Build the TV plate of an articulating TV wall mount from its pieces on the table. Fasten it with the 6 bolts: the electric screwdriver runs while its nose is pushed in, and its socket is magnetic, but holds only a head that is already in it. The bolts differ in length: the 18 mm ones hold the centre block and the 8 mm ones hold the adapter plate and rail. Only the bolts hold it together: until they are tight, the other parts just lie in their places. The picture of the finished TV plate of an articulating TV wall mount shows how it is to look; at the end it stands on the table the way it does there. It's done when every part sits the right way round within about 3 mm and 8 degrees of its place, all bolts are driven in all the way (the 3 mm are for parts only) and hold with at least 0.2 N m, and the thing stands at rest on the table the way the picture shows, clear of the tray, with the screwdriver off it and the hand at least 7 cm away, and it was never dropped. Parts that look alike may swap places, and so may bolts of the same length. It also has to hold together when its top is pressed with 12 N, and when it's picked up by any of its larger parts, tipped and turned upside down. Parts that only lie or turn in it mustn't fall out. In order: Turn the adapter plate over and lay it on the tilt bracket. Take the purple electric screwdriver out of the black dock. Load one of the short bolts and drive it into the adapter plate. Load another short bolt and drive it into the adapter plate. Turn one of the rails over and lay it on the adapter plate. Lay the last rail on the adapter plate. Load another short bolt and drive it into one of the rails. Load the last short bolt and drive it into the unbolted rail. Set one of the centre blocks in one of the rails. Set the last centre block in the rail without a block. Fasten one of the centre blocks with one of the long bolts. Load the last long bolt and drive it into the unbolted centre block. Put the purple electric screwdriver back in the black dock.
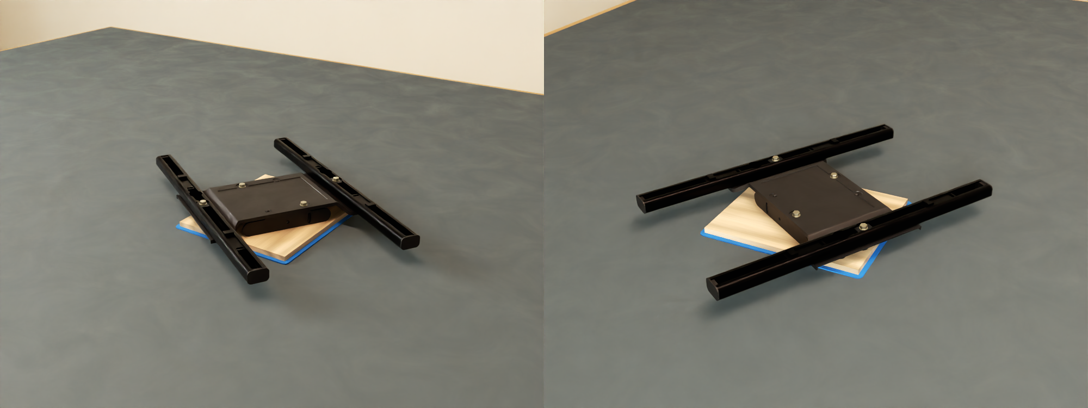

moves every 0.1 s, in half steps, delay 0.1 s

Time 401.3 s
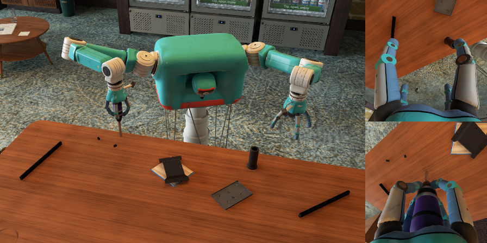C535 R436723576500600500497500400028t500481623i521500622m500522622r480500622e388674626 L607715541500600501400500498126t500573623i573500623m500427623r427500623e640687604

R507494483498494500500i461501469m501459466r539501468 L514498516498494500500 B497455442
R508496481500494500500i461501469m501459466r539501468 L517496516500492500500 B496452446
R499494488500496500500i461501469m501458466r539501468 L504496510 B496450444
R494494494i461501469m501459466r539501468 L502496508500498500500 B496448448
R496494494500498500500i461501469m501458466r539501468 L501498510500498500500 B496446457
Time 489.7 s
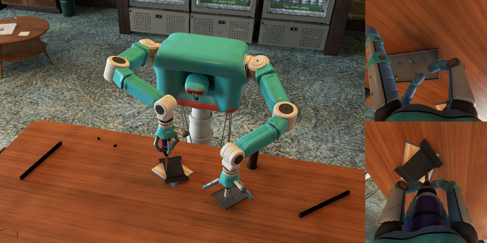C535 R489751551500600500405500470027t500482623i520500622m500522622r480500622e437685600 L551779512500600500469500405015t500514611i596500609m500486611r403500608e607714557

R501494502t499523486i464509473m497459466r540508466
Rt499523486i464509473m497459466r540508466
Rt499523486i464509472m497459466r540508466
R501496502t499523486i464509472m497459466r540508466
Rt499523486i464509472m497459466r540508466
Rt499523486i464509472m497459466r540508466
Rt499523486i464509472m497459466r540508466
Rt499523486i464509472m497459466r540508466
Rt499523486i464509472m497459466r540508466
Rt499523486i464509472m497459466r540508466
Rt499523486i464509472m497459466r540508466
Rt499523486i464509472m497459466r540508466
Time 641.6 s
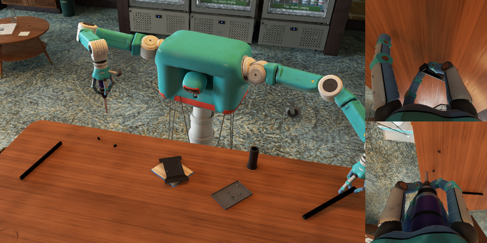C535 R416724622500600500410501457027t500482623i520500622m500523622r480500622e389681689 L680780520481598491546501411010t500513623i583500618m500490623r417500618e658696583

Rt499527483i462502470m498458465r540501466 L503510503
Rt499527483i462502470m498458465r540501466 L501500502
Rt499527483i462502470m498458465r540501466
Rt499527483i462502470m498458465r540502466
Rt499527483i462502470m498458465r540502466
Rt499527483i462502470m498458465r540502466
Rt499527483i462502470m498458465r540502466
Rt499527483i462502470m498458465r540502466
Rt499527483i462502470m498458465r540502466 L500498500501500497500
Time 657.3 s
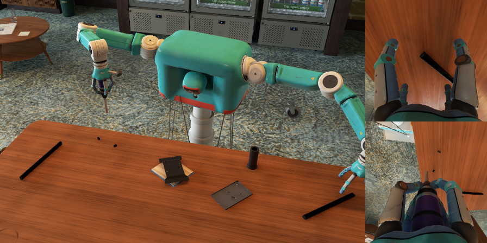C535 R416724622500600500410501457027t500482623i520500622m500523622r480500622e389681689 L681776521492600497546501411126t500573623i573500623m500428623r427500623e658692583

Rt499527483i462502470m498458465r540502465 L482452490499510498500t500495499i494500500m500505500r506500500
Rt499527483i462502470m498458465r540502465 L460456481499522498500t500493500i492500500m500507500r508500500
Rt499527483i462502470m498458465r540502465 L445466472499530498500t500490500i491500500m500509500r509500500
Rt499527483i462502470m498458465r540502465 L439480469500532496500t500494502i490500503m500511503r510500503
Rt499527483i462502470m498458465r540502465 L433486465500536496500t500483502i474500502m500526502r526500502
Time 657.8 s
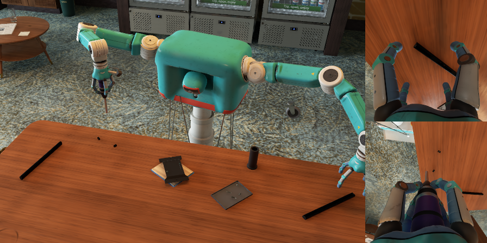C535 R416724622500600500410501457027t500482623i520500622m500523622r480500622e389681689 L674766517493600497533500406116t500565623i564500623m500435623r436500623e657687583

Rt499527483i462502470m498458465r540502465 L433488465500536496500t500475500i462500498m500538498r539500498
Rt499527483i462502470m498458465r540502465 L432486463500536496500t500471498i459500493m500541493r542500493
Rt499527483i462502470m498458465r540502465 L432486463500536496500t500469491i459500480m500542480r542500480
Rt499527483i462502470m498458465r540502465 L432486463501536497500t500473488i472500483m500529483r528500483
Rt499527483i462502470m498458465r540502465 L433486465501536497500t500477488i479500485m500521485r520500485
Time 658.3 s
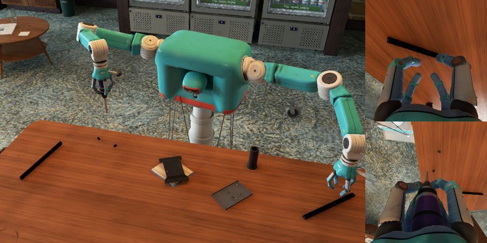C535 R416724622500600500410501457027t500482623i520500622m500523622r480500622e389681689 L655763507497600499500499400034t500530622i517500619m500483619r483500618e654691578

Rt499527483i462502470m498458465r540502465 L436490466501534497500t500490495i494500497m500506496r506500497
Rt499527483i462502470m498458465r540502465 L438498467501532497500t500506505i508500507m500493506r492500507e468516464
Rt499527483i462502470m498458465r540502465 L459514477499522498500t500517510i521500512m500480512r479500512
Rt499527483i462502470m498458465r540502465 L485528491t500518509i523500511m500478511r477500511
Rt499527483i462502470m498458465r540502465 L501522502500502500500
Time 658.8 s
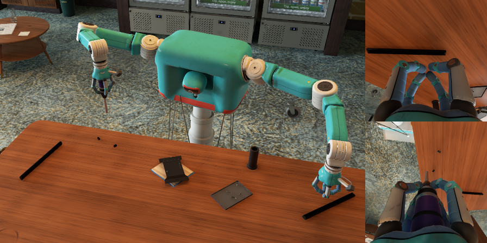C535 R416724622500600500410501457027t500482623i520500622m500523622r480500622e389681689 L639763498500600501471501404018t500518618i513500617m500487617r487500617e647696569

Rt499527483i462502470m498458465r540502465 Lm500492502
Rt499527483i462502470m498458465r540502465 L501498502
Rt499527483i462502470m498458465r540502465
Rt499527483i462502470m498458465r540502465
Rt499527483i462502470m498458465r540502465
Rt499527483i462502470m498458465r540502465
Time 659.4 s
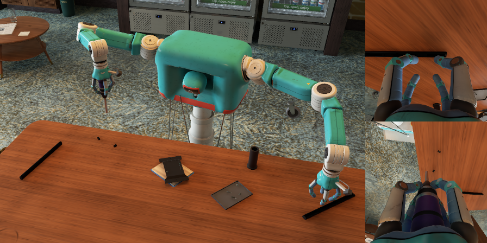C535 R416724622500600500410501457027t500482623i520500622m500523622r480500622e389681689 L639766498500600501470501405046t500530623i530500623m500470623r471500623e646697568

Rt499527483i462502470m498458465r540502465
Rt499527483i462502470m498458465r540502465
Rt499527483i462502470m498458465r540502465
Rt499527483i462502470m498458465r540502465
Rt499527483i462502470m498458465r540502465
Rt499527483i462502470m498458465r540502465
Rt499527483i462502470m498458465r540502465
Rt499527483i462502470m498458465r540502465
Rt499527483i462502470m498458465r540502465
Rt499527483i462502470m498458465r540502465
Rt499527483i462502470m498458465r540502465
Rt499527483i462502470m498458465r540502465
Rt499527483i462502470m498458465r540502465
Rt499527483i462502470m498458465r540502465
Rt499527483i462502470m498458465r540502465
Rt499527483i462502470m498458465r540502465
Rt499527483i462502470m498458465r540502465
Rt499527483i462502470m498458465r540502465
Rt499527483i462502470m498458465r540502465
Rt499527483i462502470m498458465r540502465
Rt499527483i462502470m498458465r540502465
Rt499527483i462502470m498458465r540502465
Rt499527483i462502470m498458465r540502465
Rt499527483i462502470m498458465r540502465
Rt499527483i462502470m498458465r540502465
Rt499527483i462502470m498458465r540502465
Rt499527483i462502470m498458465r540502465
Rt499527483i462502470m498458465r540502465
Rt499527483i462502470m498458465r540502465
Rt499527483i462502470m498458465r540502465
Rt499527483i462502470m498458465r540502465
Rt499527483i462502470m498458465r540502465
Rt499527483i462502470m498458465r540502465
Rt499527483i462502470m498458465r540502465
Rt499527483i462502470m498458465r540502465
Rt499527483i462502470m498458465r540502465
Rt499527483i462502470m498458465r540502465
Rt499527483i462502470m498458465r540502465
Rt499527483i462502470m498458465r540502465
Rt499527483i462502470m498458465r540502465
Rt499527483i462502470m498458465r540502465
Rt499527483i462502470m498458465r540502465
Rt499527483i462502470m498458465r540502465 L501502502
Rt499527483i462502470m498458465r540502465 L498522501
Rt499527483i462502470m498458465r540502465 L496544502
Rt499527483i462502470m498458465r540502465 L496564500
Rt499527483i462502470m498458465r540502465 L496574500
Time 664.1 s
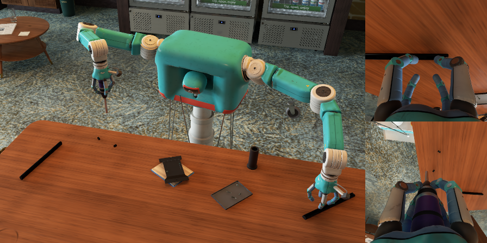C535 R416724622500600500410501457027t500482623i520500622m500523622r480500622e389681689 L638774498500600501470501405046t500530623i530500623m500470623r471500623e646700568

Rt499527483i462502470m498458465r540502465 L496560502
Rt499527483i462502470m498458465r540502465 L499538503497500499500
Rt499527483i462502470m498458465r540502465 L501514502
Rt499527483i462502470m498458465r540502465 L501500502
Rt499527483i462502470m498458465r540502465
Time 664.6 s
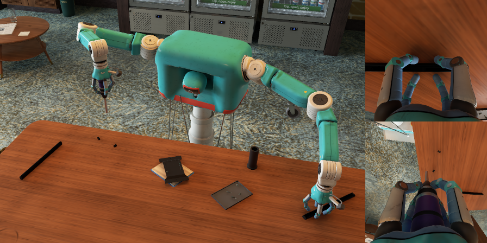C535 R416724622500600500410501457027t500482623i520500622m500523622r480500622e389681689 L638786498500600500470500405046t500530623i530500623m500470623r470500623e643707566

Rt499527483i462502470m498458465r540502465
Rt499527483i462502470m498458465r540502465
Rt499527483i462502470m498458465r540502465
Rt499527483i462502470m498458465r540502465
Rt499527483i462502470m498458465r540502465
Rt499527483i462502470m498458465r540502465
Rt499527483i462502470m498458465r540502465 L501498502
Rt499527483i462502470m498458465r540502465 L501502502
Rt499527483i462502470m498458465r540502465
Rt499527483i462502470m498458465r540502465 L501502502
Rt499527483i462502470m498458465r540502465 L501502502
Rt499527483i462502470m498458465r540502465 L500502500
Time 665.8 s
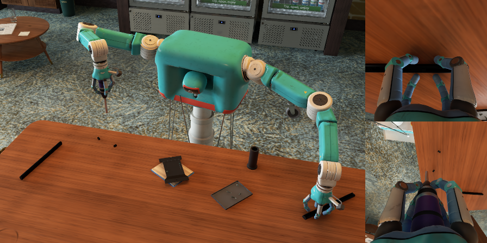C535 R416724622500600500410501457027t500482623i520500622m500523622r480500622e389681689 L638787498500600500470500405046t500530623i530500623m500470623r470500623e643708566

Rt499527483i462502470m498458465r540502465 L500502500
Rt499527483i462502470m498458465r540502465 L501502502
Rt499527483i462502470m498458465r540502465 L501498502
Rt499527483i462502470m498458465r540502465
Rt499527483i462502470m498458465r540502465
Rt499527483i462502470m498458465r540502465
Rt499527483i462502470m498458465r540502465 Lm500499500r499500500
Rt499527483i462502470m498458465r540502465
Rt499527483i462502470m498458465r540502465
Rt499527483i462502470m498458465r540502465
Rt499527483i462502470m498458465r540502465
Rt499527483i462502470m498458465r540502465 Lt500497500i498500500m500502500r502500500
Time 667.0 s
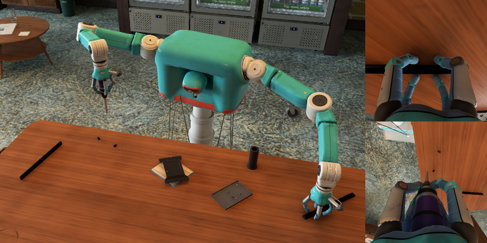C535 R416724622500600500410501457027t500482623i520500622m500523622r480500622e389681689 L637787498500600500470500405046t500530623i530500623m500470623r470500623e643708566

Rt499527483i462502470m498458465r540502465 Lt500495500i495500500m500504500r504500500
Rt499527483i462502470m498458465r540502465 Lt500495500m500505500
Rt499527483i462502470m498458465r540502465 Lt500495500i495500500m500505500r505500500
Rt499527483i462502470m498458465r540502465 Lt500495500i495500500m500505500r505500500
Rt499527483i462502470m498458465r540502465 Lt500495500i494500500m500505500
Rt499527483i462502470m498458465r540502465 Lt500495500i494500500m500505500r505500500
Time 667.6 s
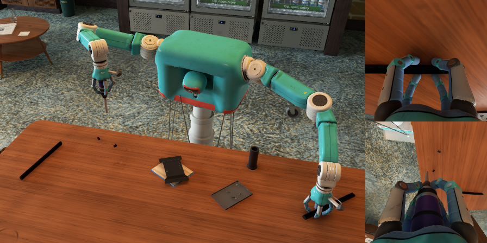C535 R416724622500600500410501457027t500482623i520500622m500523622r480500622e389681689 L638787498500600500470500405034t500523623i527500624m500476623r475500623e643708566

Rt499527483i462502470m498458465r540502465 Lt500495500i493500499m500505500r505500500
Rt499527483i462502470m498458465r540502465 Lt500500499i493500499m500500499r505500500
Rt499527483i462502470m498458465r540502465 Lt500500499i493500499m500499499r500500499
Rt499527483i462502470m498458465r540502465 Lt500497499i497500499m500504499r503500499
Rt499527483i462502470m498458465r540502465 Lt500488496i487500494m500516494r515500494
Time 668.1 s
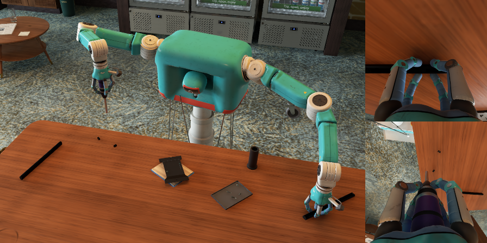C535 R416724622500600500410501457027t500482623i520500622m500523622r480500622e389681689 L637787498500600500470500405029t500521623i520500624m500478623r479500623e643708566

Rt499527483i462502470m498458465r540502465 Lt500481491i476500487m500526487r526500486
Rt499527483i462502470m498458465r540502465 Lt500478487i471500482m500530482r530500481
Rt499527483i462502470m498458465r540502465 Li472500482m500528483
Rt499527483i462502470m498458465r540502465 Lt500479488r528500483
Rt499527483i462502470m498458465r540502465 Li473500483
Rt499527483i462502470m498458465r540502465
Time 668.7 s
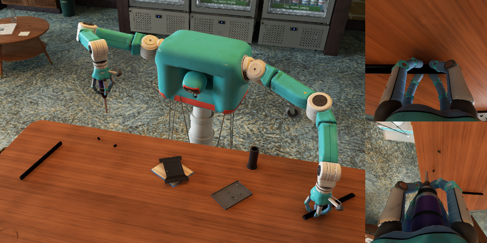C535 R416724622500600500410501457027t500482623i520500622m500523622r480500622e389681689 L637788498500600500470500405022t500517623i518500622m500482622r482500622e643708566

Rt499527483i462502470m498458465r540502465
Rt499527483i462502470m498458465r540502465
Rt499527483i462502470m498458465r540502465
Rt499527483i462502470m498458465r540502465
Rt499527483i462502470m498458465r540502465
Rt499527483i462502470m498458465r540502465
Rt499527483i462502470m498458465r540502465
Rt499527483i462502470m498458465r540502465
Rt499527483i462502470m498458465r540502465 Li473501483r528501483
Rt499527483i462502470m498458465r540502465 Li473501483r528501483
Rt499527483i462502470m498458465r540502465 Li473501483r528501483
Rt499527483i462502470m498458465r540502465 Li473501483r528501483
Rt499527483i462502470m498458465r540502465 Li473501483r528501483
Rt499527483i462502470m498458465r540502465 Li473501483m499527483r528501483
Rt499527483i462502470m498458465r540502465 Li473501483m499527483r528501483
Rt499527483i462502470m498458465r540502465 Li473501483m499527483r528501483
Rt499527483i462502470m498458465r540502465 Li473501483m499527483r528501483
Rt499527483i462502471m498458465r540502466 Li473501483m499527483r528501483
Rt499527483i462502471m498458465r540502466 Li473501483m499527483r528501483
Rt499527483i462502470m498458465r540502465 Li473501483m499527483r528501483
Rt499527483i462502470m498458465r540502465 Li473501483m499527483r528501483
Rt499527483i462502470m498458465r540502465 Li473501483m499527483r528501483
Rt499527483i462502471m498458465r540502466 Li473501482m499527483r528501483
Rt499527483i462502471m498458465r540502466 Li473501482m499527483r528501483
Rt499527483i462502470m498458465r540502465 Li473501483m499527483r528501483
Rt499527483i462502470m498458465r540502465 Li473501483m499527483r528501483
Rt499527483i462502470m498458465r540502465 Li473501483m499527483r528501483
Rt499527483i462502471m498458465r540502466 Li473502483m499527483r528502483
Rt499527483i462502471m498458465r540502466 Li473502483m499527483r528502483
Rt499527483i462502470m498458465r540502465 Li473502483m499527483r528502483
Rt499527483i462502470m498458465r540502465 Li473502483m499527483r528502483
Rt499527483i462502470m498458465r540502465 Li473502483m499527483r528502483
Rt499527483i462502471m498458465r540502466 Li473502483m499527483r528502483
Rt499527483i462502471m498458465r540502466 Li473502483m499527483r528502483
Rt499527483i462502470m498458465r540502465 Li473502483m499527483r528502483
Rt499527483i462502470m498458465r540502465 Li473502483m499527483r528502483
Rt499527483i462502471m498458465r540502466 Li473502483m499527483r528502483
Rt499527483i462502471m498458465r540502466 Li473502483m499527484r528502483
Rt499527483i462502471m498458465r540502466 Li473502483m499527484r528502483
Rt499527483i462502470m498458465r540502465 Li473502483m499527483r528502483
Rt499527483i462502470m498458465r540502465 Li473502483m499527483r528502483
Rt499527483i462502471m498458465r540502466 Li473502483m499527484r528502483
Rt499527483i462502471m498458465r540502466 Li473502483m498527484r528502483
Rt499527483i462502471m498458465r540502466 Li473502483m498527484r528502483
Rt499527483i462502470m498458465r540502465 Li473502482m498527483r528502483
Rt499527483i462502470m498458465r540502465 Li473502482m498527483r528502483
Rt499527483i462502471m498458465r540502466 Li473502483m498527484r528502483
Rt499527483i462502471m498458465r540502466 Li473502483m498527484r528502483
Rt499527483i462502471m498458465r540502466 Li473502483m498527484r528502483
Rt499527483i462502470m498458465r540502465 Li473503483m498527484r528503483
Rt499527483i462502470m498458465r540502465 Li473503482m498527483r528503483
Rt499527483i462502471m498458465r540502466 Li473503482m498527483r528503483
Rt499527483i462502471m498458465r540502466 Li473503483m498527484r528503483
Rt499527483i462502471m498458465r540502466 Li473503483m498527484r528503483
Rt499527483i462502470m498458465r540502465 Li473503483m498527484r528503483
Rt499527483i462502470m498458465r540502465 Li473503483m498527484r528503483
Rt499527483i462502471m498458465r540502466 Li473503483m498527484r528503483
Rt499527483i462502471m498458465r540502466 Li473503483m498527484r528503483
Rt499527483i462502471m498458465r540502466 Li473503483m498527484r528503483
Rt499527483i462502471m498458465r540502466 Li473503483m498527484r528503483
Rt499527483i462502471m498458465r540502466 Li473503483m498527484r528503483
Rt499527483i462502471m498458465r540502466 Li473503483m498527484r528503483
Rt499527483i462502471m498458465r540502466 Li473503483m498527484r528503483
Rt499527483i462502471m498458465r540502466 Li473503483m498527484r528503483
Rt499527483i462502471m498458465r540502466 Li473503483m498527484r528503483
Rt499527483i462502471m498458465r540502466 Li473503483m498527484r528503483
Rt499527483i462502471m498458465r540502466 Li473503483m498527484r528503483
Rt499527483i462502471m498458465r540502466 Li473503483m498527484r528503483
Rt499527483i462502471m498458465r540502466 Li473503483m498527484r528503483
Rt499527483i462502471m498458465r540502466 Li473503483m498527484r528503483
Rt499527483i462502471m498458465r540502466 Li473503483m498527484r528503483
Rt499527483i462502471m498458465r540502466 Li473503483m498526484r528503483
Rt499527483i462502471m498458465r540502466 Li473503483m498526484r528503483
Rt499527483i462502471m498458465r540502466 Li473503483m498526484r528503483
Rt499527483i462502471m498458465r540502466 Li473503483m498526484r528503483
Rt499527483i462502471m498458465r540502466 Li473503483m498526484r528503483
Rt499527483i462502471m498458465r540502466 Li473503483m498526484r528503483
Rt499527483i462502471m498458465r540502466 Li473503483m498526484r528503483
Rt499527483i462502471m498458465r540502466 Li473503483m498526484r528503483
Rt499527483i462502471m498458465r540502466 Li473503483m498526484r528503483
Rt499527483i462502471m498458465r540502466 Li474503483m498526484r528503483
Rt499527483i462502471m498458465r540502466 Li474503483m498526484r528503483
Rt499527483i462502471m498458465r540502466 Li474503483m498526484r528503483
Rt499527483i462502471m498458465r540502466 Li474503483m498526484r528503483
Rt499527483i462502471m498458465r540502466 Li474503483m498526484r528503483
Rt499527483i462502471m498458465r540502466 Li474503483m498526484r528503483
Rt499527483i462502471m498458465r540502466 Li474503483m497526484r528503483
Rt499527483i462502471m498458465r540502466 Li474503483m497526484r528503483
Rt499527483i462502471m498458465r540502466 Li474503483m497526484r528503483
Rt499527483i462502471m498458465r540502466 Li474504483m497526484r528504483
Rt499527483i462502471m498458465r540502466 Li474504483m497526484r528504483
Rt499527483i462502471m498458465r540502466 Li474504483m497526484r528504483
Rt499527483i462502471m498458465r540502466 Li474504483m497526485r528504483
Rt499527483i462502471m498458465r540502466 Li474504483m497526485r528504483
Rt499527483i462502471m498458465r540502466 Li474504483m497526485r528504483
Rt499527483i462502471m498458465r540502466 Li474504483m497526484r528504483
Rt499527483i462502471m498458465r540502466 Li474504483m497526484r528504483
Rt499527483i462502471m498458465r540502466 Li474504483m497526485r528504483
Rt499527483i462502471m498458465r540502466 Li474504483m497526485r528504483
Rt499527483i462502471m498458465r540502466 Li474504483m497526485r528504483
Rt499527483i462502471m498458465r540502466 Li474504483m497526485r528504483
Rt499527483i462502471m498458465r540502466 Li474504483m497526485r528504483
Rt499527483i462502471m498458465r540502466 Li474504483m497526485r528504483
Rt499527483i462502471m498458465r540502466 Li474504483m497526485r528504483
Rt499527483i462502471m498458465r540502466 Li474504483m497526485r528504483
Rt499527483i462502471m498458465r540502466 Li474504483m497526485r528504483
Rt499527483i462502471m498458465r540502466 Li474504483m497526485r528504483
Rt499527483i462502471m498458465r540502466 Lt499479488i474504483m497526485r528504483
Rt499527483i462502471m498458465r540502466 Lt499479488i474504483m497526485r528504483
Rt499527483i462502471m498458465r540502466 Lt499479488i474504483m497526485r528504483
Rt499527483i462502471m498458465r540502466 Lt499479488i474504483m497526485r528504483
Rt499527483i462502471m498458465r540502466 Lt499479488i474504483m497526485r528504483
Rt499527483i462502471m498458465r540502466 Lt499479488i474504483m497526485r528504483
Rt499527483i462502471m498458465r540502466 Lt499479488i474504483m497525485r528504483
Rt499527483i462502471m498458465r540502466 Lt499479488i474504483m497525485r527504483
Rt499527483i462502471m498458465r540502466 Lt499479488i474504483m497525485r527504483
Rt499527483i462502471m498458465r540502466 Lt499479488i474504484m497525485r528504483
Rt499527483i462502471m498458465r540502466 Lt499479488i474504484m497525485r528504483
Rt499527483i462502471m498458465r540502466 Lt499479488i474504484m497525485r528504483
Rt499527483i462502471m498458465r540502466 Lt499479488i474504484m497525485r527504483
Rt499527483i462502471m498458465r540502466 Lt499479488i474504484m497525485r527504483
Rt499527483i462502471m498458465r540502466 Lt499479488i474504484m497525485r527504483
Rt499527483i462502471m498458465r540502466 Li474504483m497525485r527504483
Rt499527483i462502471m498458465r540502466 Li474504483m497525485r527504483
Rt499527483i462502471m498458465r540502466 L501482502t499479488i474504484m497525485r527504483
Rt499527483i462502471m498458465r540502466 L501462502t499479488i474504484m497525485r527504483
Rt499527483i462502471m498458465r540502466 L500444500i474504483m497525485r527504483
Rt499527483i462502471m498458465r540502466 L498434501i474504483m497525485r527504483
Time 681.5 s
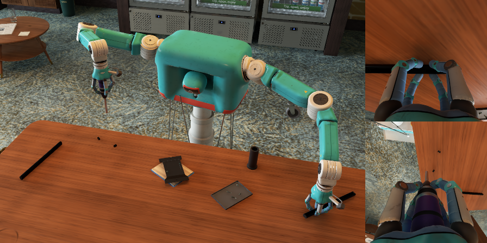C535 R416724622500600501410501457027t500482623i520500622m500523622r480500622e389681689 L638784498500600500470500405022t500517623i518500622m500482622r482500622e644706567

Rt499527483i462502471m498458465r540502466 L495428503500504500500i474504483m497525485r527504483
Rt499527483i462502471m498458465r540502466 L490426507503512501500t499479488i474504484m497525485r527504483
Rt499527483i462502471m498458465r540502466 L480430514503520501500t499479488i474504484m497525485r527504483
Rt499527483i462502471m498458465r540502466 L471438522500528500500i474504483m497525485r527504483
Rt499527483i462502471m498458465r540502466 L465448525500534500500i474504483m497525485r527504483
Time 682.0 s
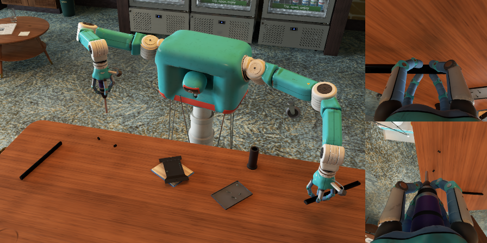C535 R416724622500600501410501457027t500482623i520500622m500523622r480500622e389681689 L635766499500600501462501408022t500517623i518500622m500482622r482500622e647697569

Rt499527483i462502471m498458465r540502466 L462458526500536500500i474504483m497525485r527504483
Rt499527483i462502471m498458465r540502466 L457470526501536502500t499479488i474504484m497525485r527504483
Rt499527483i462502471m498458465r540502466 L454478530501536502500t499479488i475504484m497525485r527504483
Rt499527483i462502471m498458465r540502466 L452486531500536500500t499479488i475504484m496525485r527504483
Rt499527483i462502471m498458465r540502466 L453490532500536500500i475504483m496525485r527504483
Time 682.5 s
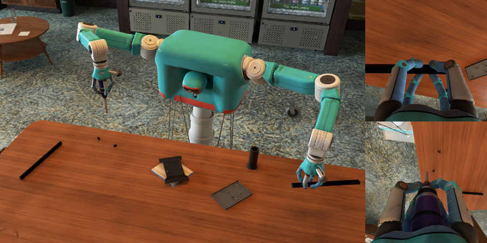C535 R416724622500600501410501457027t500482623i520500622m500523622r480500622e389681689 L623757506500600500433500425022t500517623i518500622m500482622r482500622e650690573

Rt499527483i462502471m498458465r540502466 L451494533500536500500i475504483m496525485r527504483
Rt499527483i462502471m498458465r540502466 L450496534500536500500t499479488i475504484m496525485r527504483
Rt499527483i462502471m498458465r540502466 L449498532501536502500i475505484m496525485r527504483
Rt499527483i462502471m498458465r540502466 L451496532501536502500i475505484m496525485r527504483
Rt499527483i462502471m498458465r540502466 L451496532500536500500i475505484m496525485r527504483
